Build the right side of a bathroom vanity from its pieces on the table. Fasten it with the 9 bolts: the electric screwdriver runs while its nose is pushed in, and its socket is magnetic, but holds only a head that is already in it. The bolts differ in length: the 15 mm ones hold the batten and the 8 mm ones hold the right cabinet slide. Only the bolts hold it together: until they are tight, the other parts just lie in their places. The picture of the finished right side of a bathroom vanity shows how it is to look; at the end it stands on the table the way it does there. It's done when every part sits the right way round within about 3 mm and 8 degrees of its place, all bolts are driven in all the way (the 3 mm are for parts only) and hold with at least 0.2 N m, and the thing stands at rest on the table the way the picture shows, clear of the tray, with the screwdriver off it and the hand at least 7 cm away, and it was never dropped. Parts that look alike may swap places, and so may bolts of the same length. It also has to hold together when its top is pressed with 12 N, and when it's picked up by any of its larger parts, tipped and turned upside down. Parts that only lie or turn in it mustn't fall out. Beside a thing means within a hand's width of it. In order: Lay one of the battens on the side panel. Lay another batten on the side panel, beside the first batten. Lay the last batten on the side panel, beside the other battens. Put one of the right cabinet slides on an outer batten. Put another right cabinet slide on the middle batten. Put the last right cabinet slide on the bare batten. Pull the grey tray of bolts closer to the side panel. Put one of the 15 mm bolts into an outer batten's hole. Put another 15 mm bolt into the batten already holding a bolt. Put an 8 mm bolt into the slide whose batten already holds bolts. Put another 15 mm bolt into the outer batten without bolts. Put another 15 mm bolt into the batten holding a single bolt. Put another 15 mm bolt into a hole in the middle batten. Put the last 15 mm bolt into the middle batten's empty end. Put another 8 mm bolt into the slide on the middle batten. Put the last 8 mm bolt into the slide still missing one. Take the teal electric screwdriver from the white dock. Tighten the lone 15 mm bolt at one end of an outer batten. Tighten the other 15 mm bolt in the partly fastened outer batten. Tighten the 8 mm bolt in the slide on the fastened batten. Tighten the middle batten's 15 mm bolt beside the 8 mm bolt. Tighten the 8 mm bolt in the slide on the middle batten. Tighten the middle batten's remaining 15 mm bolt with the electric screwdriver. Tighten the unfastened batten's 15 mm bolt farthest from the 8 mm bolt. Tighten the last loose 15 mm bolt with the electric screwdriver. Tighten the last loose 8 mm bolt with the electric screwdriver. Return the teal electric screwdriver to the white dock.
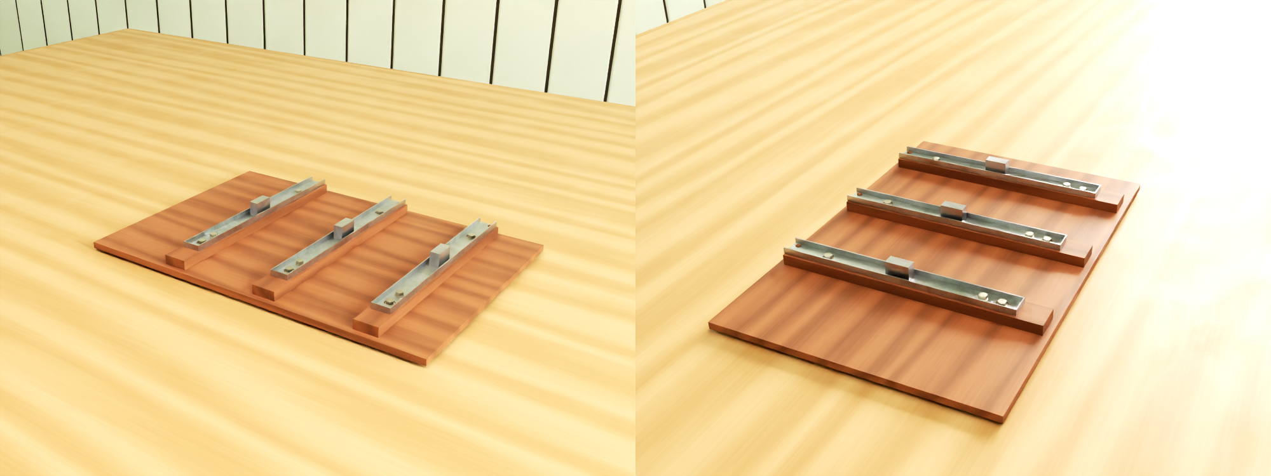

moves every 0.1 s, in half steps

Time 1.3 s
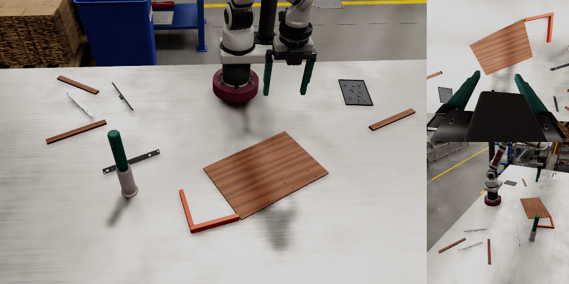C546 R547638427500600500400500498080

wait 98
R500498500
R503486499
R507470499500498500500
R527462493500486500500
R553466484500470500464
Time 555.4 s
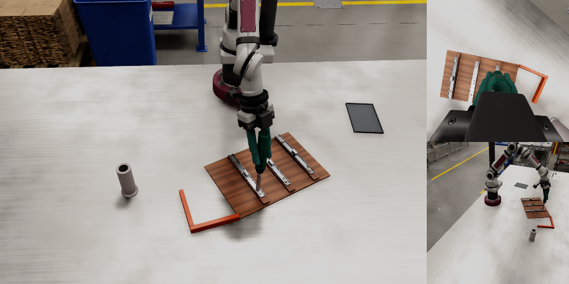C546 R534670401519594473417501444028

R498500505495500498500
R497502507493500497500
R495502511492500494500
R493502515490500493500
R495502517490498493500
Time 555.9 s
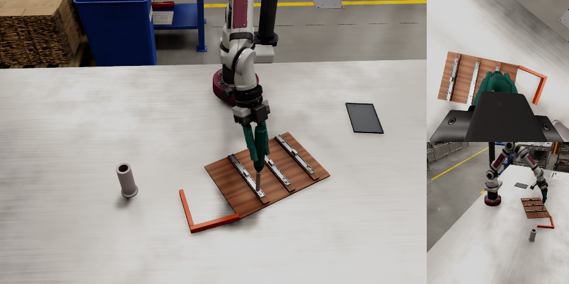C546 R533669403524590464417500444028

R493504516490498493500
R492504518492500494500
R492504518494500495500
R493506521493500497500
R493506521494500495500
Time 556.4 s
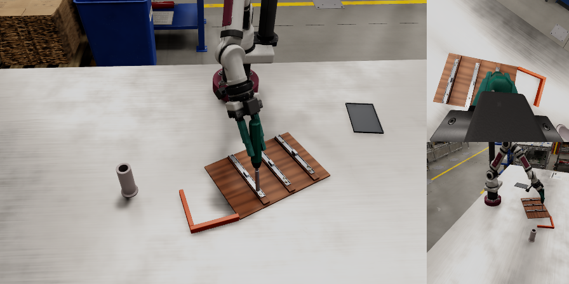C546 R532669407529584454417498444028

R491506520494500495500
R494506519494498495500
R494506519494498495500
R492508518492500494500
R492510518492500494500
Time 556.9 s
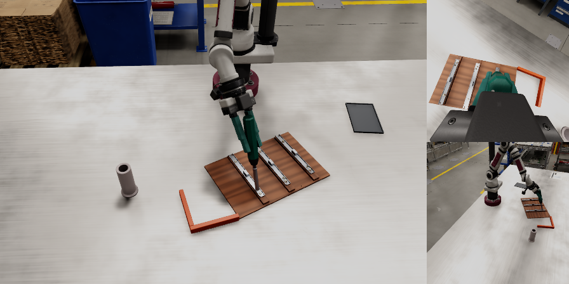C546 R529670411534576444417497445028

R493508516494498495500
R494508513495498498500
R496506509498500499500
R498502505500500500500
R500496504
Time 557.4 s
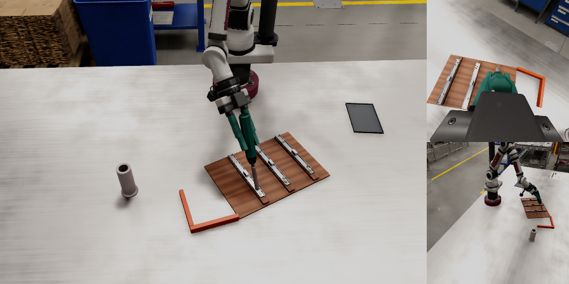C546 R528671413537571440417496444028

R501488503504500502500
R502478496505500502500
R508474492509498504500
R525474489512494508500
R546478490517490512500
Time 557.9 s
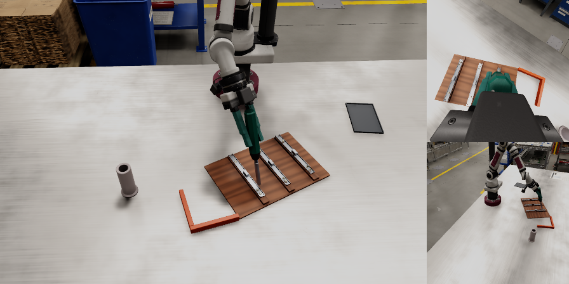C546 R530667412535577447418497443028

R568480489524488515500
R583482486528486517500
R584492483530484520500
R575504483527486519500
R560510487520490513500
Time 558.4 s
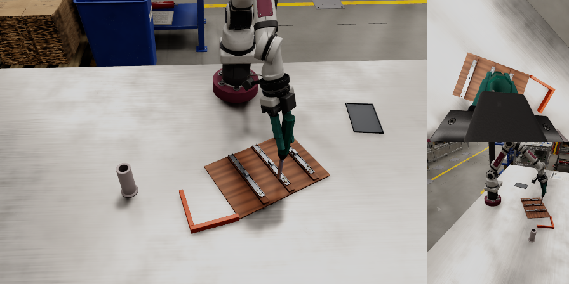C546 R550664408525592472426499432028

R542508495514492508500
R521504498
hold
hold
hold
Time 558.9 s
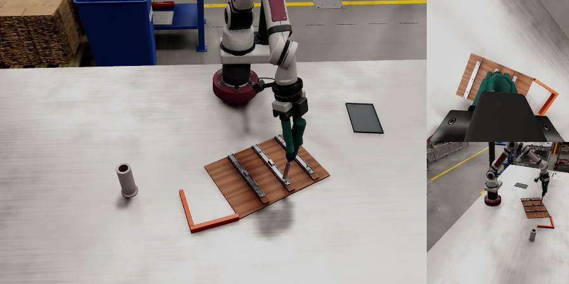C546 R555666407523595478429501430028

hold
hold
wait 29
R502500501497500497500
R504502502495500496500
hold
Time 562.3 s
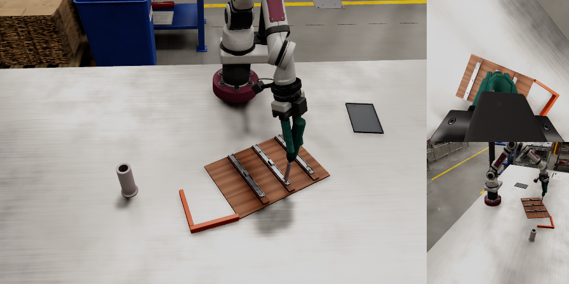C546 R556666408524594476429501430028

hold
hold
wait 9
R499502502
R499504502
R501506503
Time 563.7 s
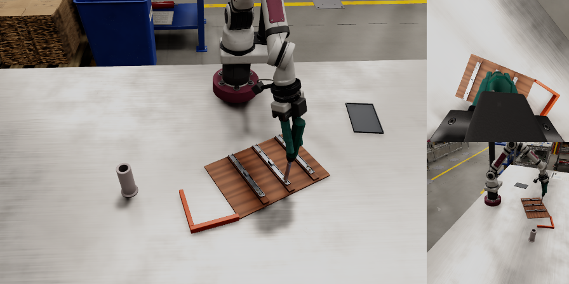C546 R555667408524594476429501430028

R502506501
R501506498
R501508498
R501510498
R500510500
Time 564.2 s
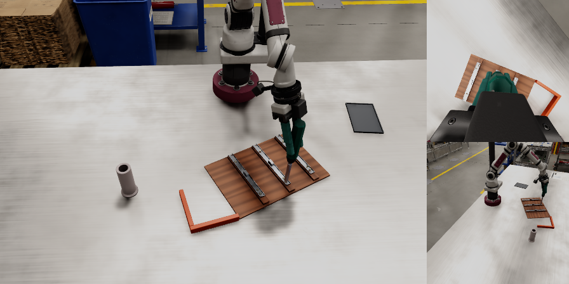C546 R556668408525594476429501430028

hold
R497508501500500500500
hold
R501508503
hold
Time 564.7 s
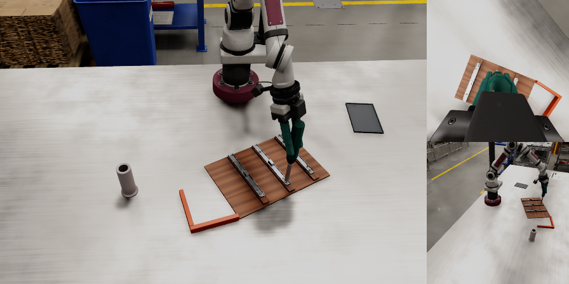C546 R556668407526593475429501430028

hold
R501508503
hold
R500510500
hold
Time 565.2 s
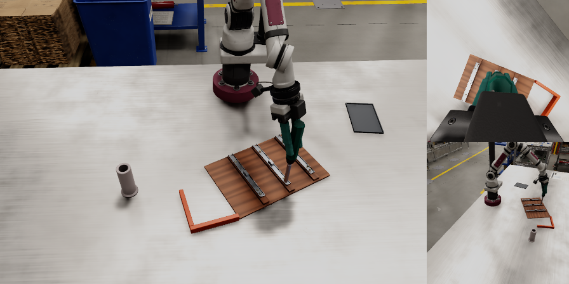C546 R555668407524594475429500430028

hold
R502510501
hold
hold
hold
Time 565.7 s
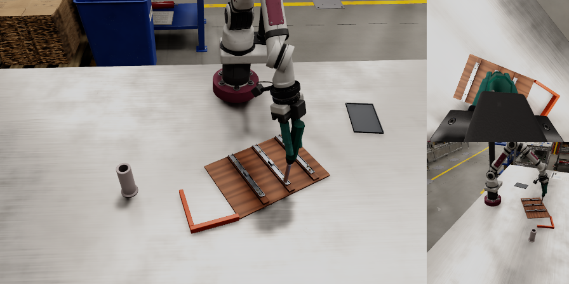C546 R555668408524594475429500430028

hold
hold
R501512498
R499512502
hold
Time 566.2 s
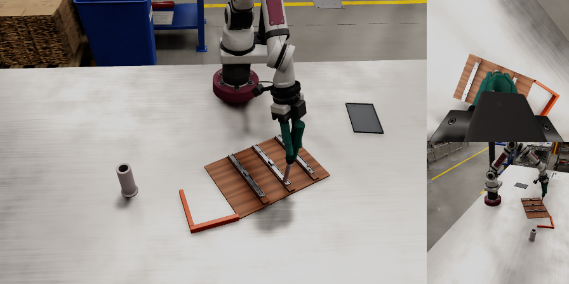C546 R555668408523594475429499430027

hold
R503514499
hold
hold
hold
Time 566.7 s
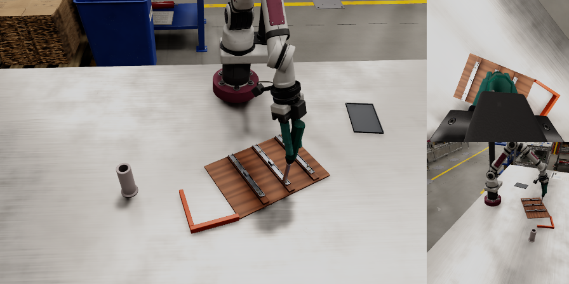C546 R555669408524594477429501430028

hold
hold
hold
R500516504
R503514503
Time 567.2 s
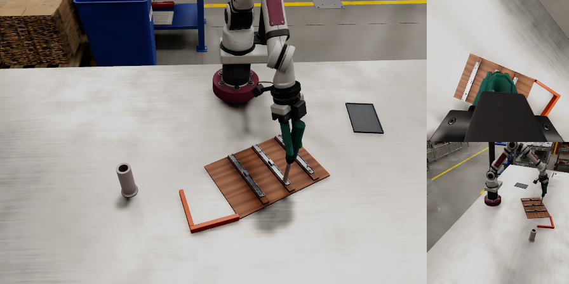C546 R556669408525594477429501430028

hold
R500514500
hold
hold
hold
